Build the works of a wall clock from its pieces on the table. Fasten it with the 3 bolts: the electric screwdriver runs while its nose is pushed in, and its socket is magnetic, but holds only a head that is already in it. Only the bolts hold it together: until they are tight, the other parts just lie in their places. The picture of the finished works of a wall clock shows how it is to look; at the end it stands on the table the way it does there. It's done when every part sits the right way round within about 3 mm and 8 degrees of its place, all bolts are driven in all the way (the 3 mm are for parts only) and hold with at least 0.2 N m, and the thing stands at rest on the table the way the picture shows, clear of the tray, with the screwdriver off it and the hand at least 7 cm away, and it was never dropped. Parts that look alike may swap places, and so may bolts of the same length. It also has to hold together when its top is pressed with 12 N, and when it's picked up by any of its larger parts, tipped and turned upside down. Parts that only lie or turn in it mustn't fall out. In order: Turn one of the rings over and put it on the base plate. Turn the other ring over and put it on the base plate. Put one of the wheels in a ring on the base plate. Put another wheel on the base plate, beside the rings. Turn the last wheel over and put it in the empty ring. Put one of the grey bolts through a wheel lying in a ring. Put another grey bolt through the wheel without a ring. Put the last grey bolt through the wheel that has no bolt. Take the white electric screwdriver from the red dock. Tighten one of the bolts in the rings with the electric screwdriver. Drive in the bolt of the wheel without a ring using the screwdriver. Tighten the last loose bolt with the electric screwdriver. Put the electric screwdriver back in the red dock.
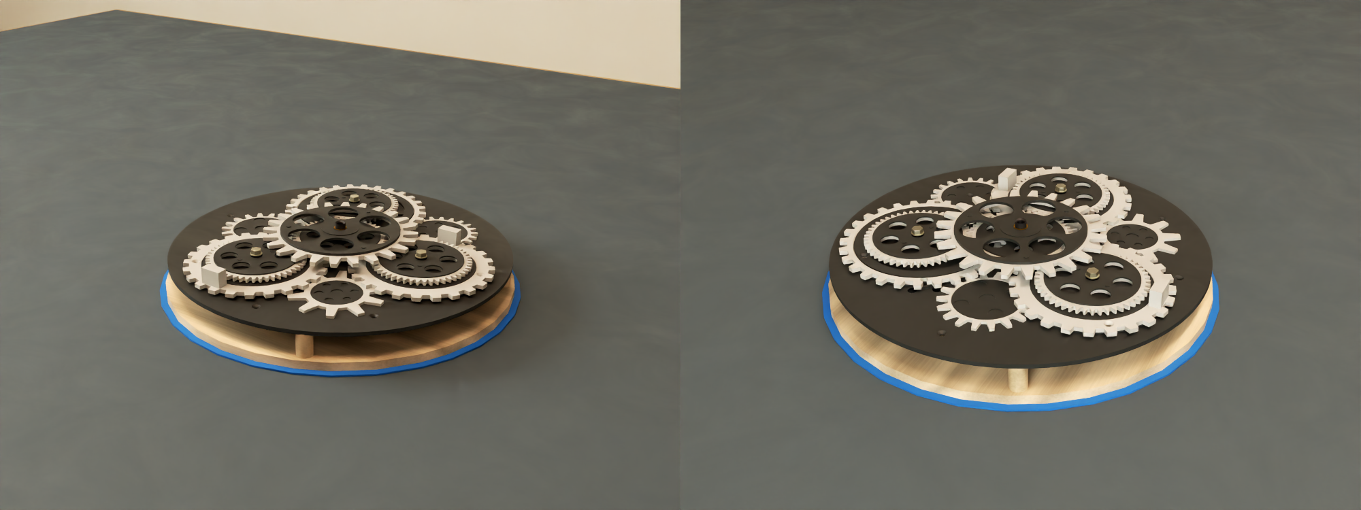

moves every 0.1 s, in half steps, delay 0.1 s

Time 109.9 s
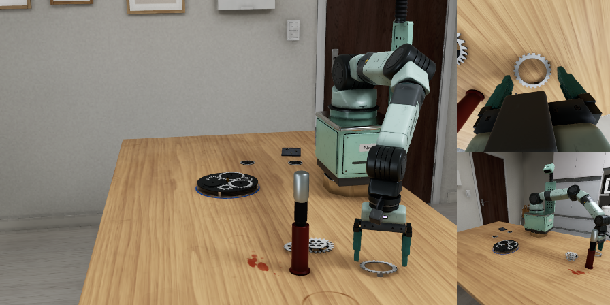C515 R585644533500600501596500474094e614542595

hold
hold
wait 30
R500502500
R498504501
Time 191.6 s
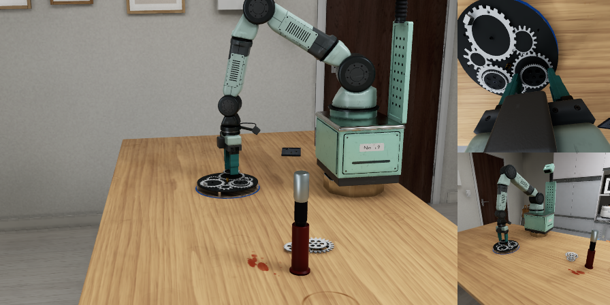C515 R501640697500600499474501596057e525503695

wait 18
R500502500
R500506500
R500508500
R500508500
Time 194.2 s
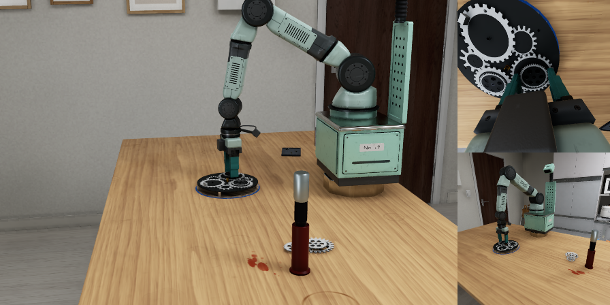C515 R501642697500600499474501596057e524505695

hold
R501502502
hold
hold
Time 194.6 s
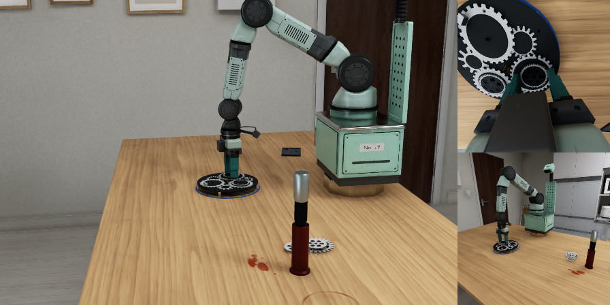C515 R501643697500600499474501596057e524506695

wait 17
R500502500500500500514
R500502500500500500507
hold
hold
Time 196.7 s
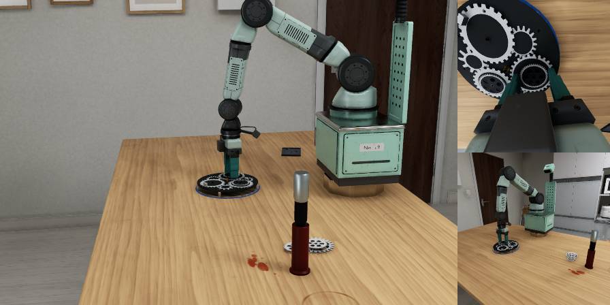C515 R501643697500600499474501596063e524506696

R500502500
R500500500
R500498500
R500492500
R500488500
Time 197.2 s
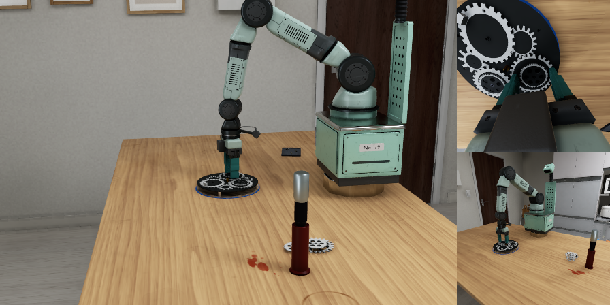C515 R501642698500600499474501596064e524506695

R500488500
R500490500
hold
hold
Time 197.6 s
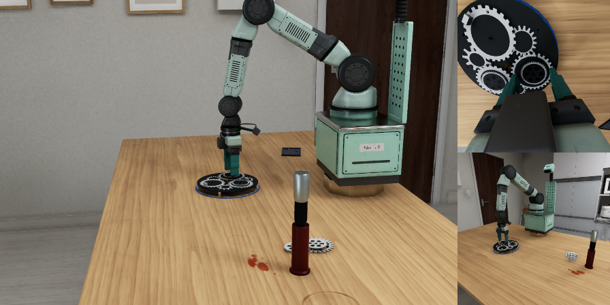C515 R501640698500600499474501596064e525504695

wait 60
R500496497500500500506
R500492494
R503486485
R508478467
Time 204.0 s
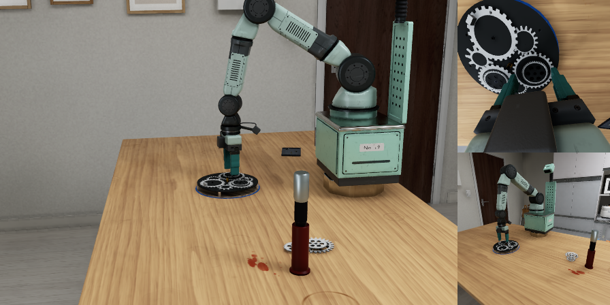C515 R501639697500600499474501596070e526503695

R514474446
R521478424
R527484408
R527486400
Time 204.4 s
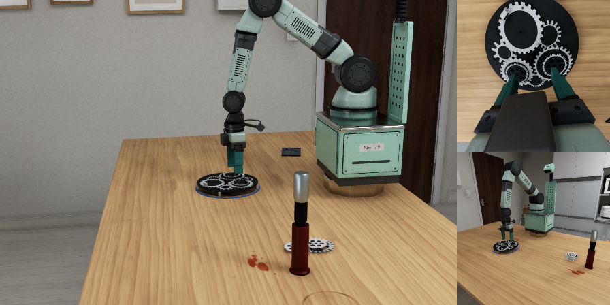C515 R505634683500600499474501596070e529498685

R529488399
R528490401
R527494400
R527496400
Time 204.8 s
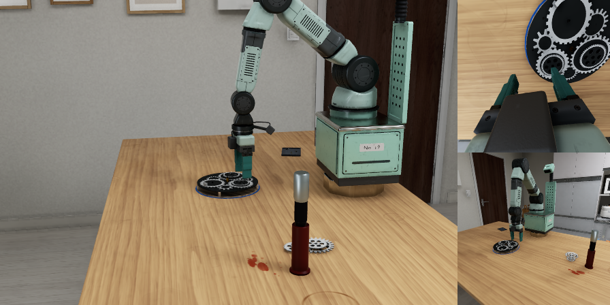C515 R511631661500600499474501596070e533495668

R527496400502500499500
R530494403
R531494399
R529496399
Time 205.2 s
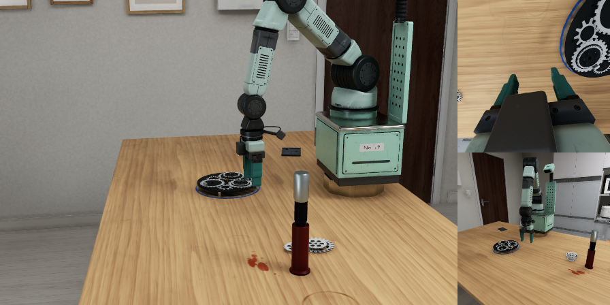C515 R517630639500600500474500596070e541494650

R527500397
R528502401
R530504400
R527506400
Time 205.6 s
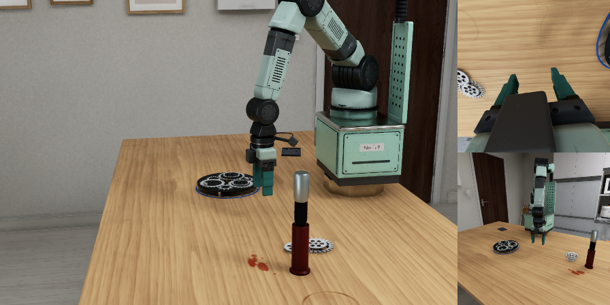C515 R524630617500600500474500596070e551496635

R527508400e549526437
R530508403
R530510400
R528512401
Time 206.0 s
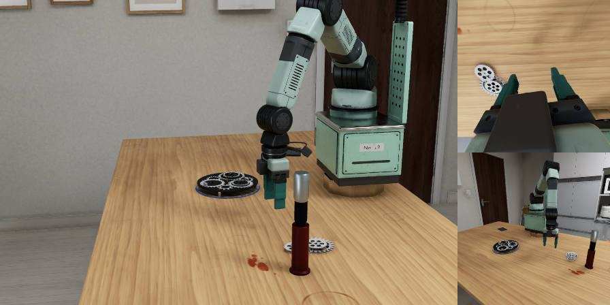C515 R530632595501600500474500596070e561502621

R530514400
R530518400500498500500
R525522410
R521526424
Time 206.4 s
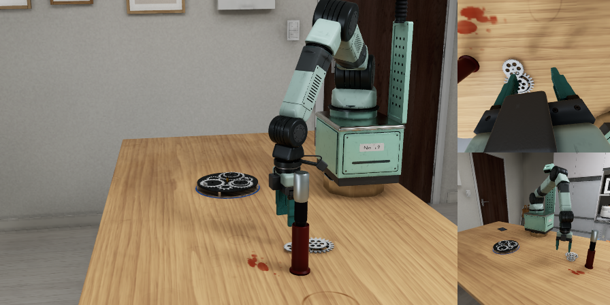C515 R537636573501600501473499596070e570511611

R517530440
R511532464
R506528482
R501520492
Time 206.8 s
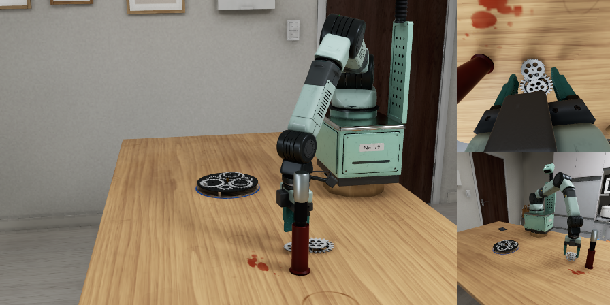C515 R540642562500600501473499596070e573521604

R500512497
hold
hold
hold
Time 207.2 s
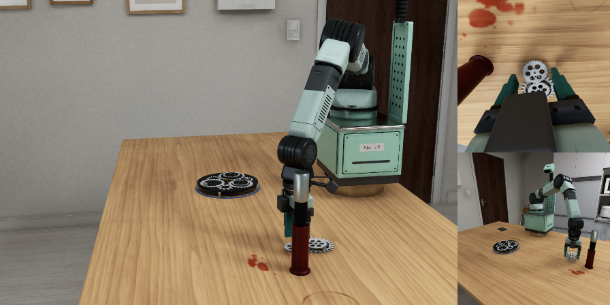C515 R540644561500600500473500596070e573524603

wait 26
R498502501
R498506501
R498510501
R498512501
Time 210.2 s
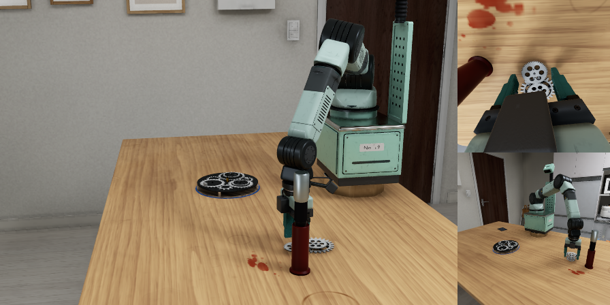C515 R540645562500600500473500596070e573524603

R498512501
R500510500
R500508500
R500506500
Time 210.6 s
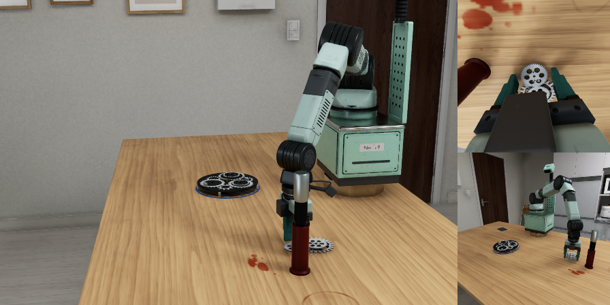C515 R540648562500600500473500596070e572526603

hold
R500502500
R500500500500500500460
R500500500500500500460
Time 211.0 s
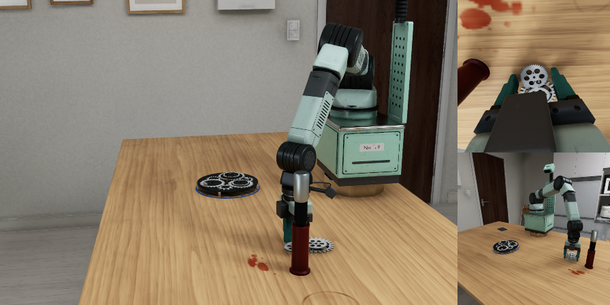C515 R540648562500600500473500596070e572527603

R500500500501500502460
R500500500501500502490
R500500500500500500490
R498500501499500498490
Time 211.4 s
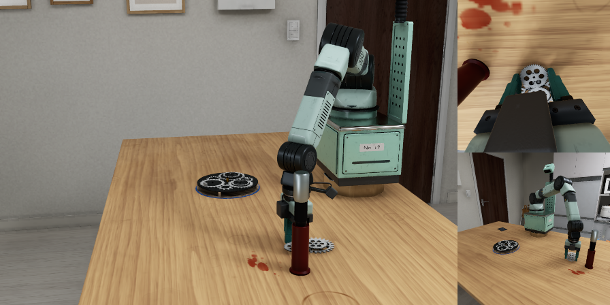C515 R540648562500600501473499596057e572527602

hold
R500500500
hold
hold
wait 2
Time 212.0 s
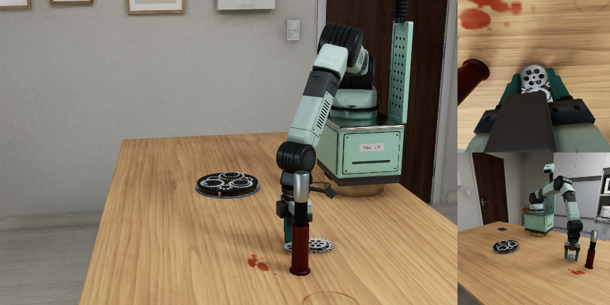C515 R540648562500600500473500596057e572527603

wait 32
R500498500
R500490500
R500478503
R498460510501504502500
R494446521501510502500
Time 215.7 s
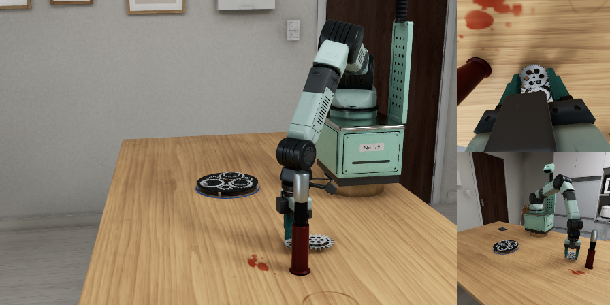C515 R540645562500600500473500596057e572525603

R485438537500518500500
R478442554498526501500
R473452563500530506500
R473462566500532513500
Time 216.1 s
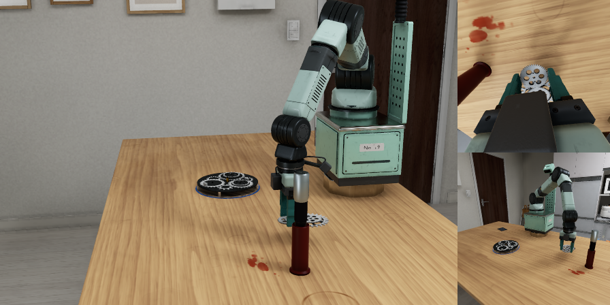C515 R536632572499600500489500599057e573512609

R473468566502532524500
R473474563503530531500
R473478563505530533500
R473480566506532534500
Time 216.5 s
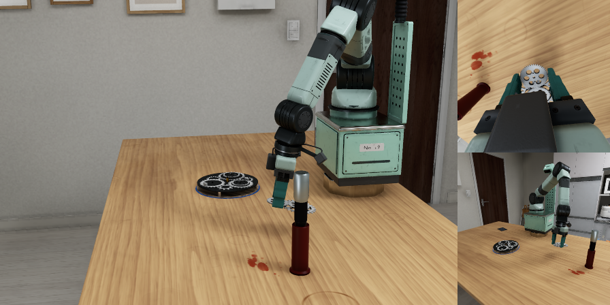C515 R530626586480598503513500599057e581504611

R473482563509530535500
R474486565512530535500
R475488566514530535500
R474490565516532534500
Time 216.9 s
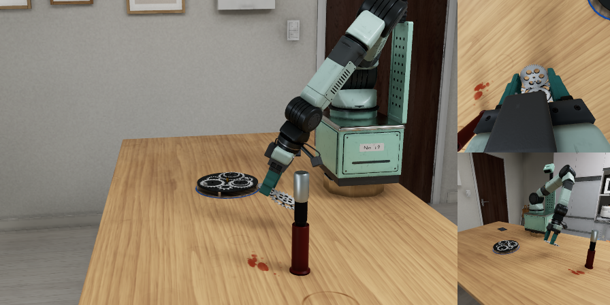C515 R524622600459590516535500593057e598507607

R474492565517532532500
R474492565519530531500
R474492565521530530500
R473492563521530530500
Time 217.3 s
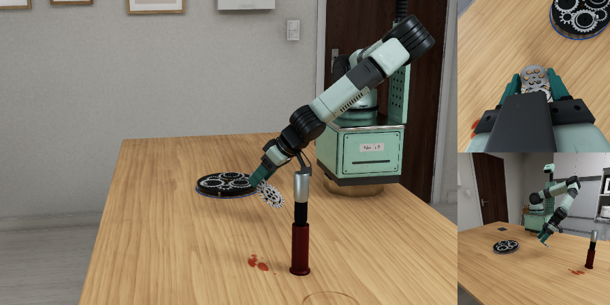C515 R518620615445574538556499583057e614524599

R474494565523532530500e527622482
R474496565525530526500
R473498566528530523500
R473500563527530522500
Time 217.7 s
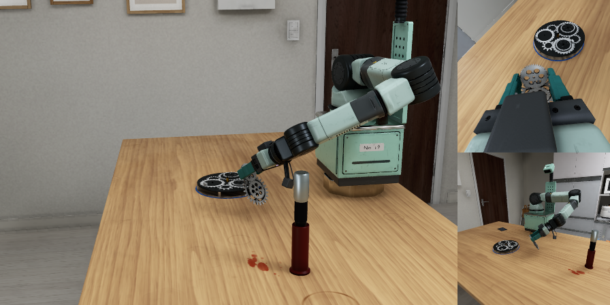C515 R512619629443554563574500567057e619549595

R473502566528532520500
R474504565528530518500
R477506556527526516500
R481508548523522512500
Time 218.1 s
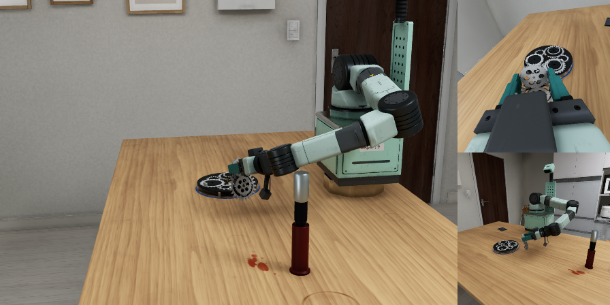C515 R506619643454530584588500548057e611571595

R485512537518518508500
R491516521510510505500
R495514510506504500500e479508503
R497510503503502500500
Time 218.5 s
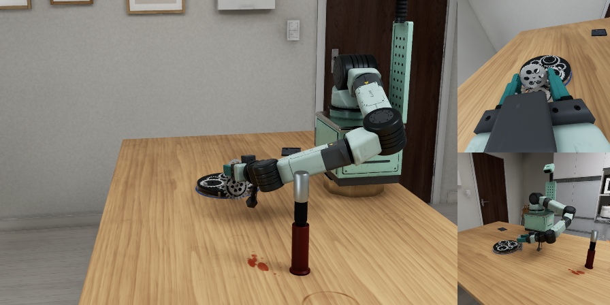C515 R503622650463517591593500538057e602583598

hold
R500502500
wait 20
R500502500500500500507
R500506500
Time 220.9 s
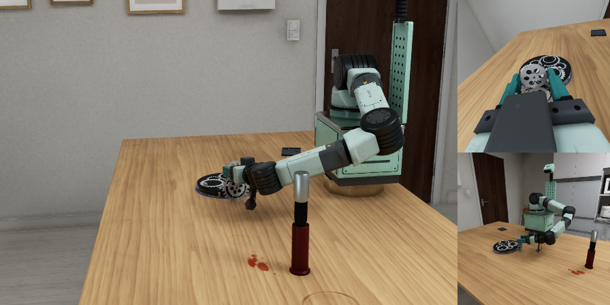C515 R503623650463517592593500537057e600583598

R500508500
R500506500
R503504495
R507502486
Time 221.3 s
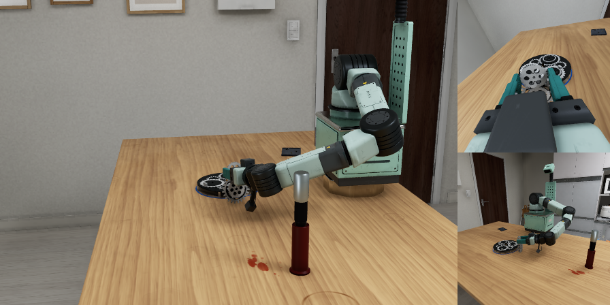C515 R503624650463517592593500537057e600584598

R509504479
R509504477
R509504477
R510504478
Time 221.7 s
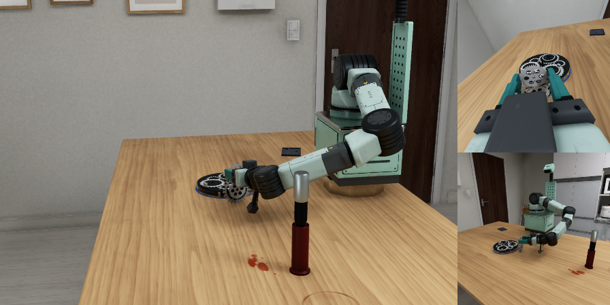C515 R505624646463516592593500537057e601583598

R510504478
R509504477
R507506478499500498500
R507506478
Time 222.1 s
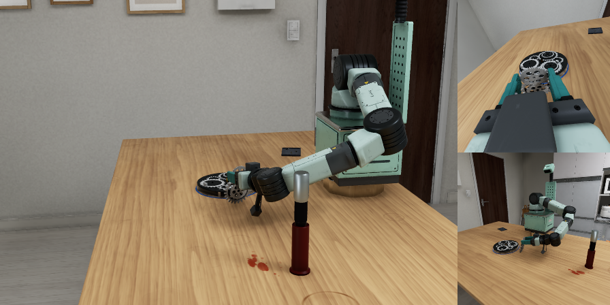C515 R507625641463516592593500537057e602583598

R507506481
R507508481
R507506483
hold
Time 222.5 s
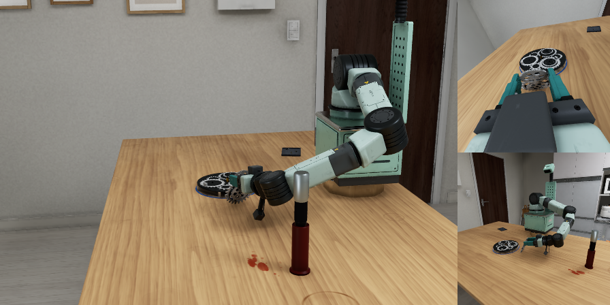C515 R508626636463517591593500537057e603583598

hold
hold
hold
Re484462490
R500502497496500498500
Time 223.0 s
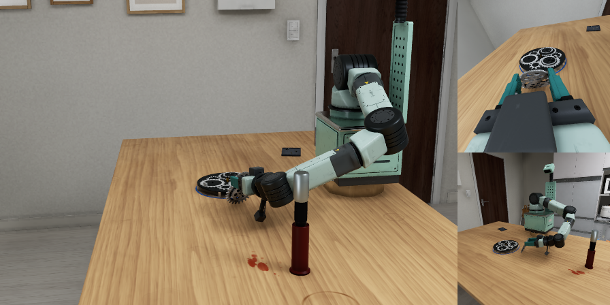C515 R509626635463517591593500537057e603583598

R504506489485500495500
R508510482477500491500
R510514478468500488500
R510518475464500486500
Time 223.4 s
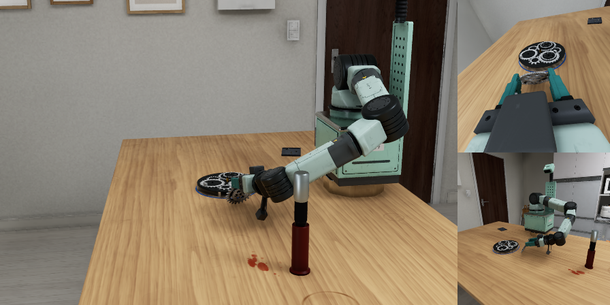C515 R510628633464527589593500537057e601573595

R512518474463500485500
R512520474463500485500
R510520475461500486500
R507520478461500486500
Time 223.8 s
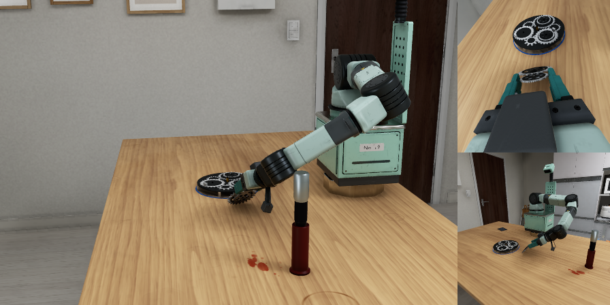C515 R512632628468554578593500538057e599557593

R509522479463500485500
R509524479463500485500
R507524481463500485500
R506526482462500483500
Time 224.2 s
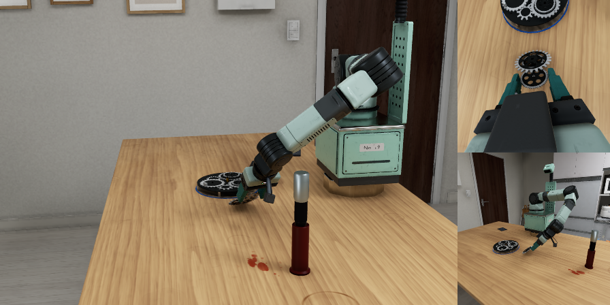C515 R514637623476577559593500538057e593542595

R505526485463500485500
R504528489461502486500
R503528492460502484500
R503526495463500485500
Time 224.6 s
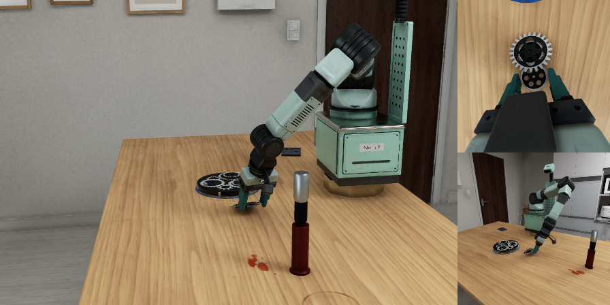C515 R515643620486593535593500538057e578527600

R502522496467500486500
R500518497471500488500
R500514497477500491500
R500510497481500493500
